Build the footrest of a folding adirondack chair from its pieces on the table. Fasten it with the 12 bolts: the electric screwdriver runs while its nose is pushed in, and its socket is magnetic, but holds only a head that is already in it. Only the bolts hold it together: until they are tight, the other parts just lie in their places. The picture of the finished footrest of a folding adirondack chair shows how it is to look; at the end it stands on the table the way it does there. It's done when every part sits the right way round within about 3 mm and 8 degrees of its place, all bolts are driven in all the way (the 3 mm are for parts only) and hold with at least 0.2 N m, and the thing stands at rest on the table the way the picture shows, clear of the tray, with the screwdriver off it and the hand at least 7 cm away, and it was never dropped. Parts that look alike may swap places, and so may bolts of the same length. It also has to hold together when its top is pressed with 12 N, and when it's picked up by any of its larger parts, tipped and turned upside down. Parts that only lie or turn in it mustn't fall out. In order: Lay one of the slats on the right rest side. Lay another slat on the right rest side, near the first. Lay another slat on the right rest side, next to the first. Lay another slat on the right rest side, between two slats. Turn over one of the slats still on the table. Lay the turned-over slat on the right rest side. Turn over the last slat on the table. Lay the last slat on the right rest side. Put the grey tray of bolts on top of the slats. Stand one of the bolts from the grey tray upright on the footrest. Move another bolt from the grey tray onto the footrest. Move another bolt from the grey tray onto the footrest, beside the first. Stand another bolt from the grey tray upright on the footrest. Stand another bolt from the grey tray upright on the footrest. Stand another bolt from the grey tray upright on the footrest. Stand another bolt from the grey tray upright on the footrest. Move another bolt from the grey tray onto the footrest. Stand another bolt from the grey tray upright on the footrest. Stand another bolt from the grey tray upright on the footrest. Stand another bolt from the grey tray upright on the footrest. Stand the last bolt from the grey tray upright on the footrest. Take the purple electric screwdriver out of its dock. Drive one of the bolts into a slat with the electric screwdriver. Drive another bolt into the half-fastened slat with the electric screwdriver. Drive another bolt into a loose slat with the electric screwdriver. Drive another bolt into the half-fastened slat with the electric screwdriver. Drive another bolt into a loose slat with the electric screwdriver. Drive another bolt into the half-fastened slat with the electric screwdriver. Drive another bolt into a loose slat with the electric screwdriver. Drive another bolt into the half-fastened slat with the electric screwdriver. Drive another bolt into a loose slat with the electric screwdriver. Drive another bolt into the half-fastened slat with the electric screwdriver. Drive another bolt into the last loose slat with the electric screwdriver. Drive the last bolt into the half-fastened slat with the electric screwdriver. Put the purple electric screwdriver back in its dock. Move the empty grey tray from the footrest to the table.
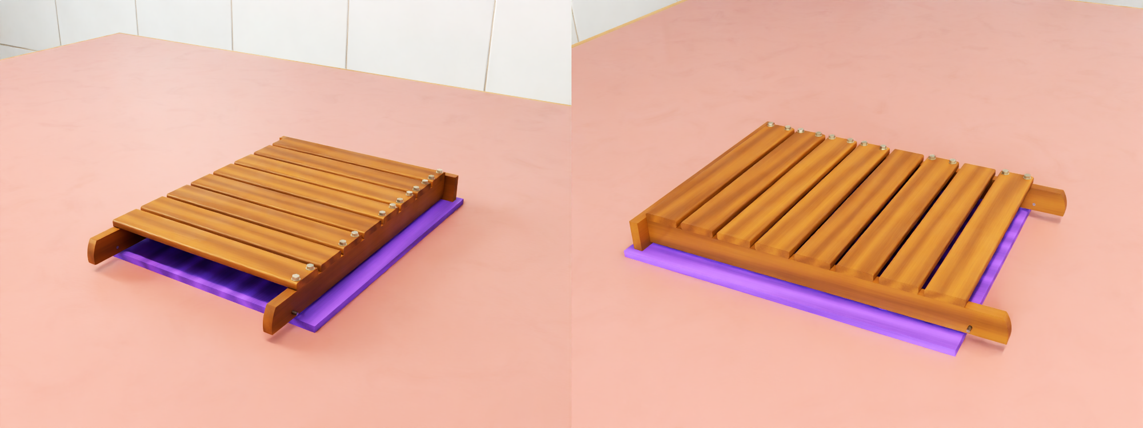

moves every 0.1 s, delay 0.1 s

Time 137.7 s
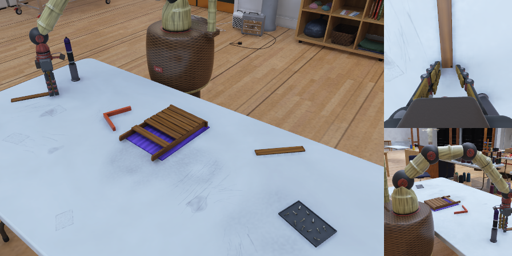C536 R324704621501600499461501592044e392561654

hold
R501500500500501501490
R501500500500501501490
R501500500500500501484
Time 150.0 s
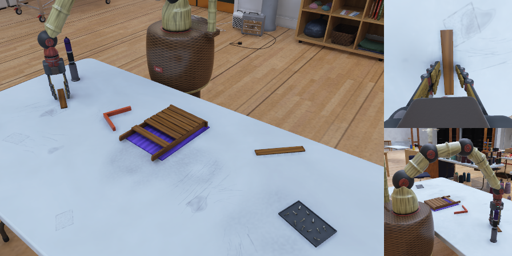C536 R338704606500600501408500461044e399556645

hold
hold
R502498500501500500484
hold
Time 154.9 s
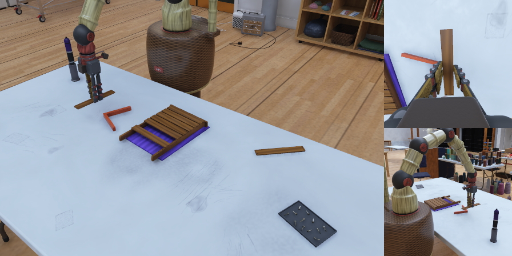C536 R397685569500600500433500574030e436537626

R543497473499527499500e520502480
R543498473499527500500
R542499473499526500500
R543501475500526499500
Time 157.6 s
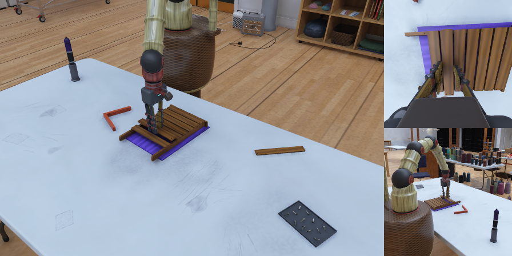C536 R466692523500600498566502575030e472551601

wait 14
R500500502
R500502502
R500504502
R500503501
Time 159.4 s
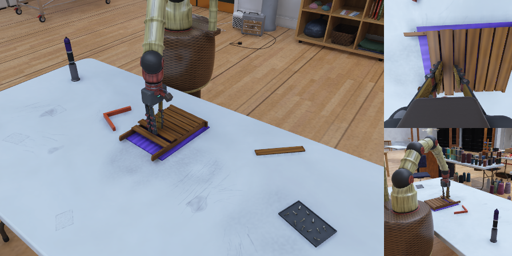C536 R466694523500600498566501575030e472552601

R500502501
hold
hold
hold
hold
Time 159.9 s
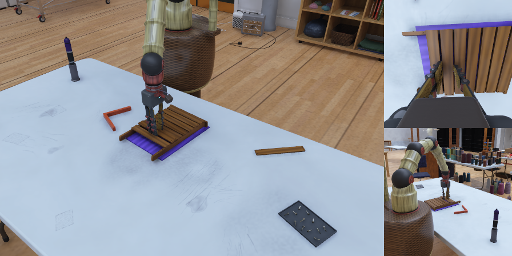C536 R466695523500600498566502575030e472553600

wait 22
R499498501
hold
hold
hold
hold
hold
hold
hold
hold
hold
hold
hold
hold
hold
hold
hold
hold
hold
hold
hold
hold
hold
R500498502499499500514
R500498502499499500505
R500498501500500500500
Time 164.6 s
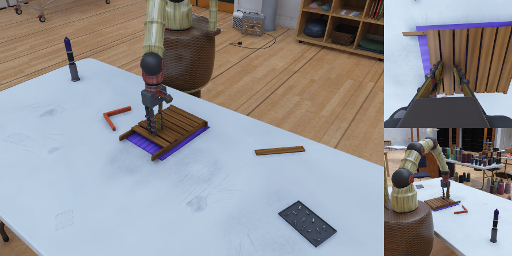C536 R465695523500600498566502575030e472553601

R500498501
hold
hold
hold
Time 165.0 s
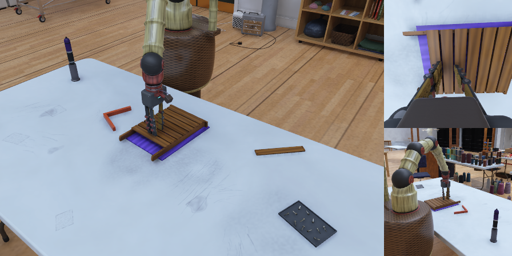C536 R465695523500600498566502575035e472553601

R500494501
R499489501
R499484501
R500481502
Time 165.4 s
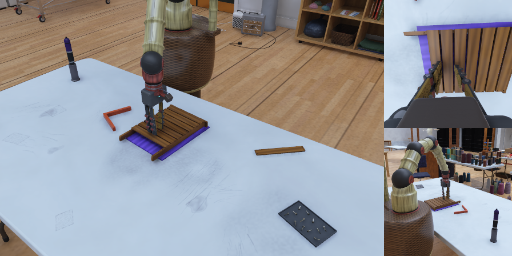C536 R465692523500600498566502575035e472551602

R500485502
R500492501
hold
hold
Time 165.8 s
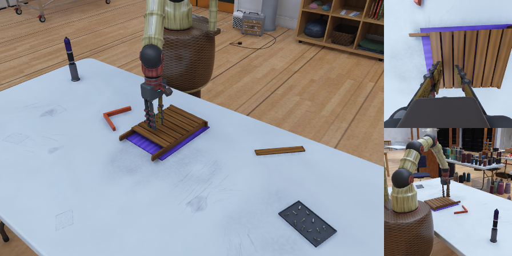C536 R465688523500600498566502575035e472549603

hold
hold
hold
hold
hold
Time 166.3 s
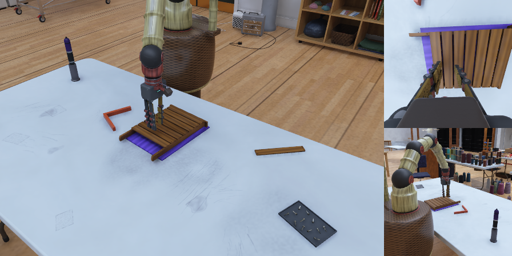C536 R465688523500600498566502575035e472549603

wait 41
B500504500
B500510500
B500515500
B500521500
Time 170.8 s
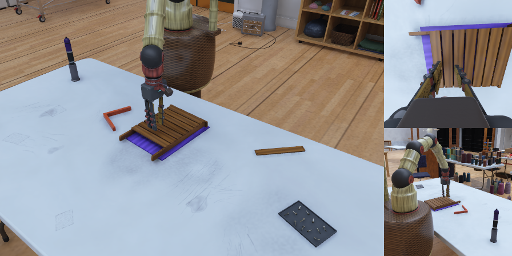C536 R467688522500600498566502575035e473549601

B500527500
B500532500
B500537501
B500542501
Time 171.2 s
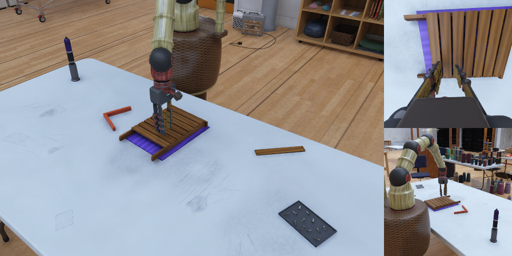C536 R476688515500600498566502575035e482549595

B500546500
B500550500
B500554501
B500556501
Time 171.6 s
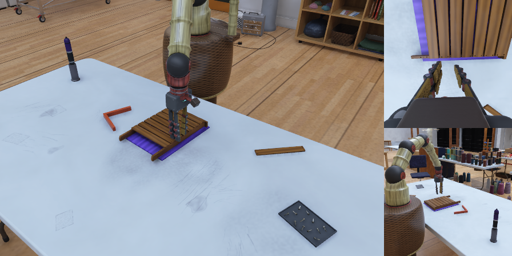C536 R494688502500600498566502575035e503549579

B501558501
B501560501
B500562500
B500562500
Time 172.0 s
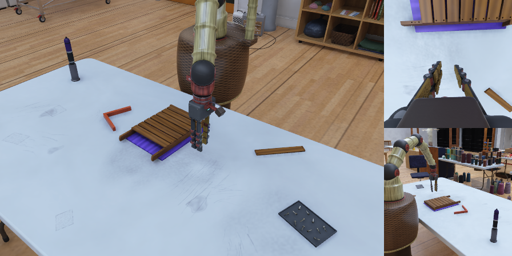C536 R515688486500600498565502576035e524549564

B500562501
B500562501
B500560500
B500558500
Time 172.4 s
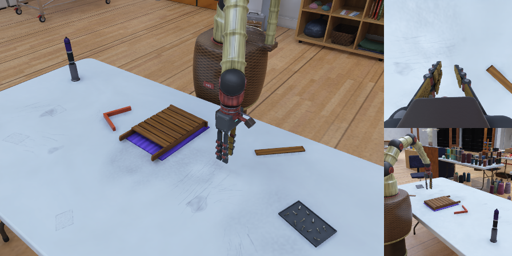C536 R535688472500600498565502576035e541549552

B500556501
B500553501
B500550500
B500546500
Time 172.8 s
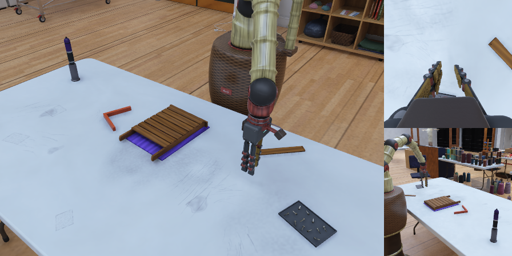C536 R557688456499600498565502576035e565548534

B500542500
B500537501
B500532501
B501526500
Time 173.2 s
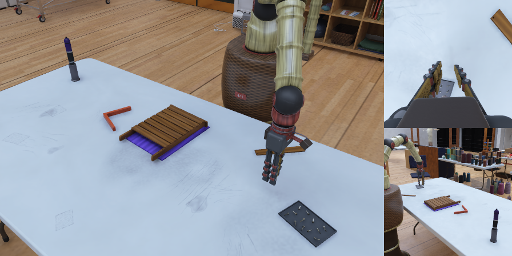C536 R571688446499600498565502576035e578548525

B501521500
B500515500
B500509500
hold
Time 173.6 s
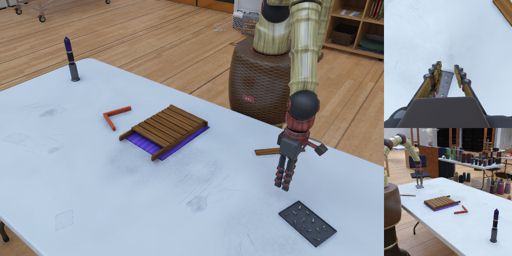C536 R578688441499600498565502576035e584548520

hold
hold
hold
hold
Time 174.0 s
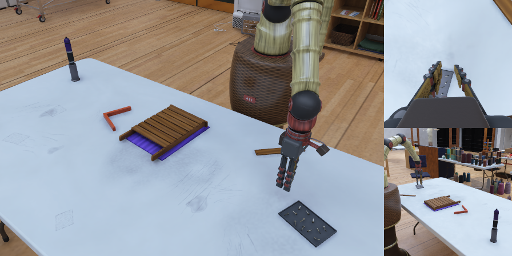C536 R578688441500600498565502576035e584549520

hold
hold
hold
hold
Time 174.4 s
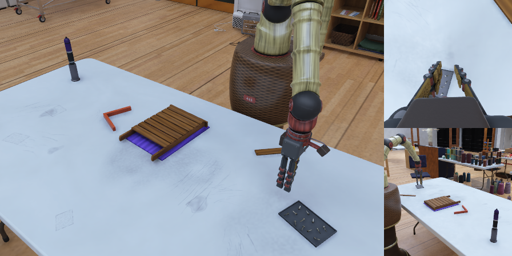C536 R578688440500600498565502576035e584549520

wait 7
R500498502500500500509
R500496505500499500500
R501493510500497500500
R503492521500492500500
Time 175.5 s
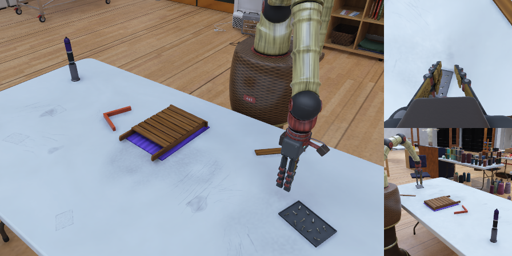C536 R578687442500600498564502577035e584547521

R506494533500488500500
R508496542500485500500
R510497547500483500500
R510498550500482500500
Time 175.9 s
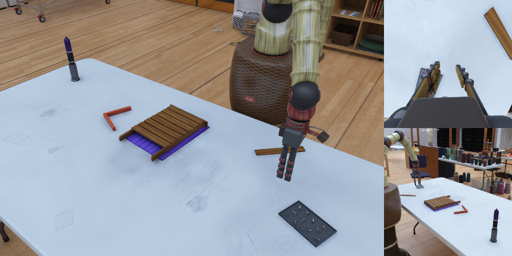C536 R581686456500600498548502587044e586537529

R508498550501482500500
R507498549501482500500
R508499549501482499500
R508500549501482499500
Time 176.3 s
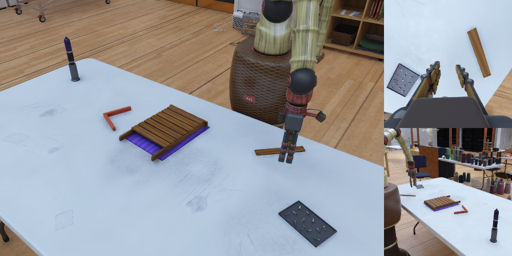C536 R585686478500600497523503597044e588528539

R509500548501483500500
R509501545501484500500
R508503538501486500500
R505506527501490500500
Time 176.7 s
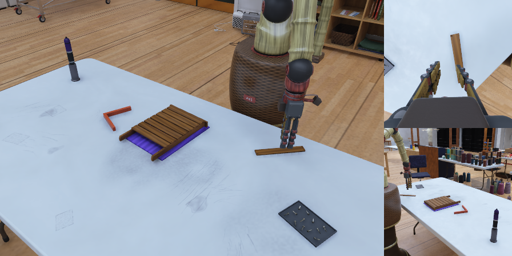C536 R589687498501600498497502600044e590524546

R502509515
R500507506501499500500
R500503502
R500499502
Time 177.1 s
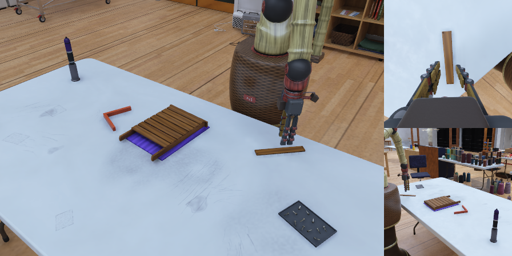C536 R590690503501600499491501600044e590525545

hold
hold
hold
hold
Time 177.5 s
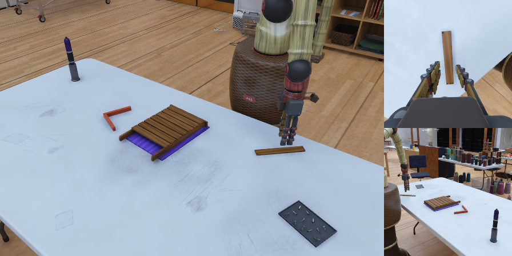C536 R590690503501600499491501600044e590525545

hold
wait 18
R503500502
R511503503499499500500
R522506505
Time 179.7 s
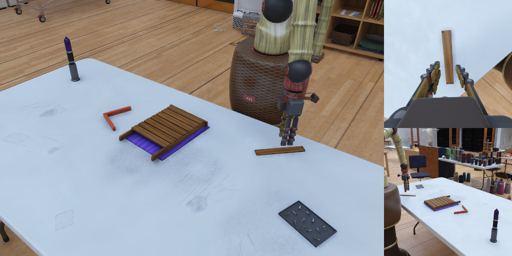C536 R591691503501600499491501600044e590525545

R534510506500499500500
R539513506500499499500
R537515507499499499500
R529514507499499499500
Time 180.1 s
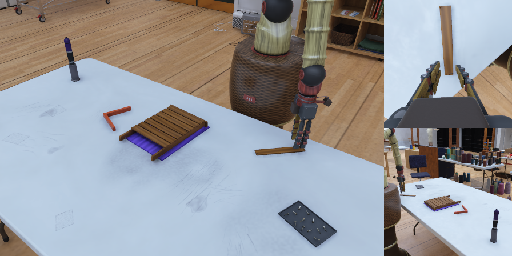C536 R607697506501600498489502599044e602530542

R519512505
R511511503
R504509502
R501506501
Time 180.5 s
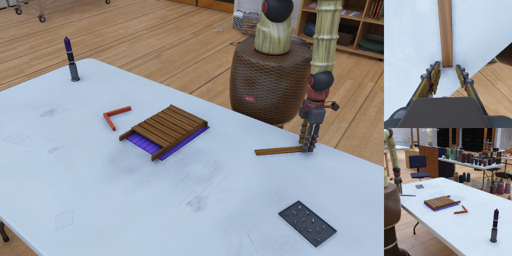C536 R613703507501600498488502599044e606534540

R500504501
R500502501
hold
R500500501500500500484
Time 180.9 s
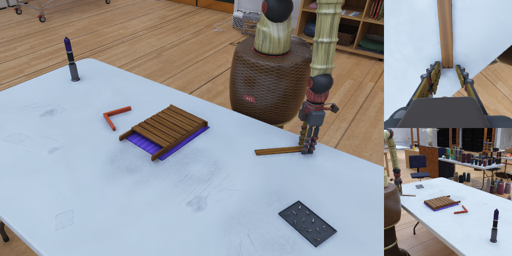C536 R613704507501600498488502599044e606535539

hold
hold
hold
hold
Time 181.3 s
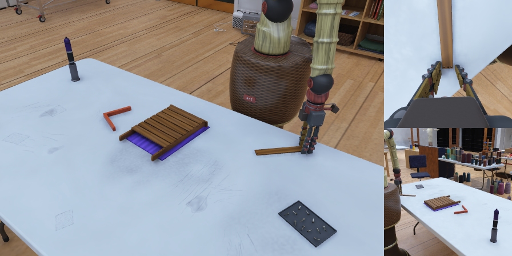C536 R613704507501600499488501599036e606535539

hold
hold
R500500501499500500497
hold
hold
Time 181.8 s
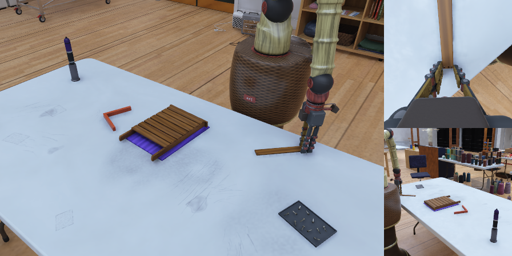C536 R613704507501600498488502599031e606535539

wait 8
R500499501
R500495501500500499500
R500489501500500498500
R499481501500500496500
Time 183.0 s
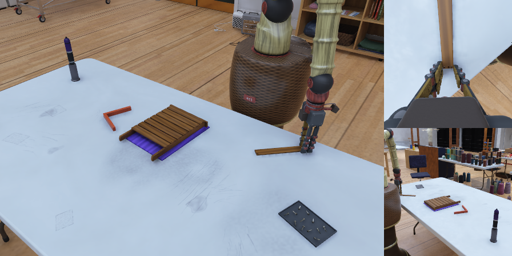C536 R613703507502600499488501599031e605534540

R499476502501500494500
R498470502502500488500
R498466502502500482500
R498461501502500478500
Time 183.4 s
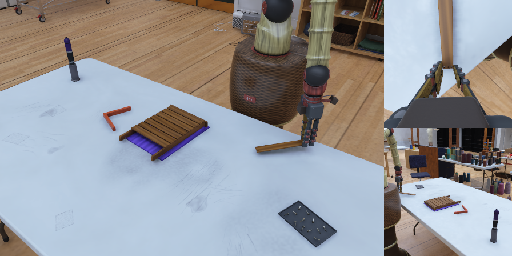C536 R613694507512599500488501599031e600528545

R499457501503500474500
R500458501504500472500
R499461501504500471500
R499465501504500471500
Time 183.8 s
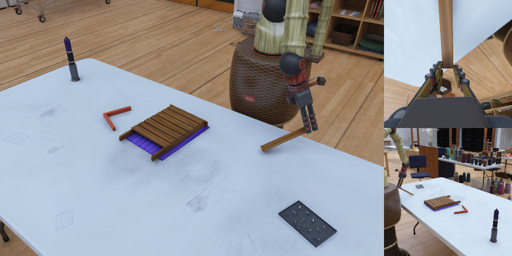C536 R612677508546589504489502599031e585524554

R499468501504499471500
R500471501504499471500
R500474501505500471500
R500480502505500471500
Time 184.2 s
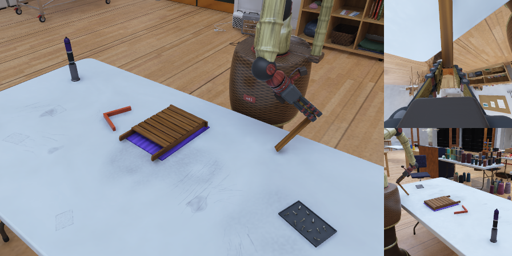C536 R612662507581558509489501599031e570532548

R500487503504500471500
R500493503504500471500
R500496502504500472500
R497502502504500475500
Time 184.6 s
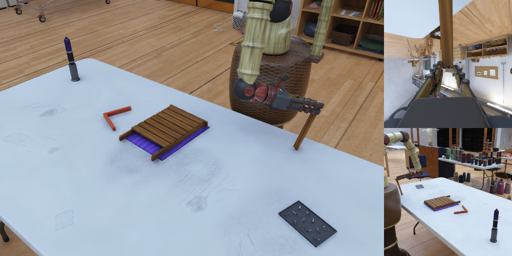C536 R612657507597524511489500599031e561545540

R492508502503500480500
R481510501
R470508499500500500500
R462508498499500511500
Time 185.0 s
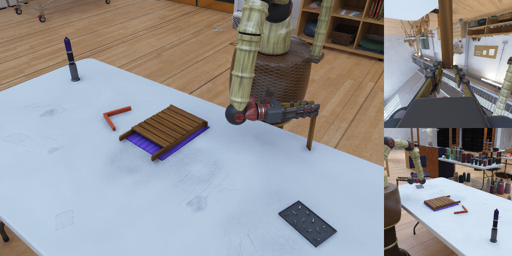C536 R606660506599496511489499599031e552565533

R460510497498500521500
R462510496497499527500
R466510496497499529500
R472512497497499530500
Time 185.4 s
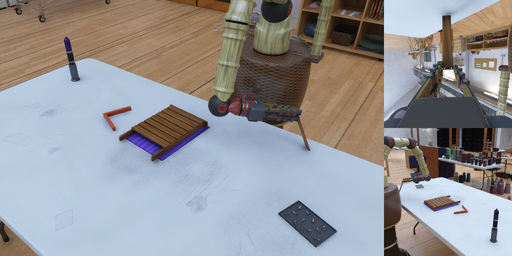C536 R590665504596526510490500599031e548552540

R476514499496499530500e515469519
R478516500496499529500
R480517501497500529500
R481519499497500529500
